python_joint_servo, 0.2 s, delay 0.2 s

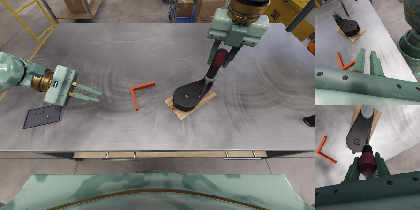R joints 110 43 -85 110 -122 123 45, 463 -183 1029, 0 0 -100, -34 -94 0, 34. L joints 43 74 -44 118 150 -71 96, 392 203 943, -6 -87 -49, -85 30 -42, 13. Torso joints 265. Base. Head 0 60. Camera 164 0 1283, 50 0 -87, 0 -100 0
right.servo_j([1.927, 0.758, -1.475, 1.926, -2.124, 2.139, 0.794])
right.gripper.move(0.034)
left.servo_j([0.754, 1.299, -0.764, 2.056, 2.616, -1.232, 1.667])
left.gripper.move(0.013)
torso.move(0.265)
base.move(0.000, 0.000, 0.000)
head.move(0.000, 1.046)

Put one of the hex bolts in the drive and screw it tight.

right.servo_j([1.908, 0.766, -1.481, 1.933, -2.135, 2.122, 0.799])
right.gripper.move(0.025)
left.servo_j([0.792, 1.402, -0.726, 1.956, 2.623, -1.467, 1.516])
head.move(-0.003, 1.044)
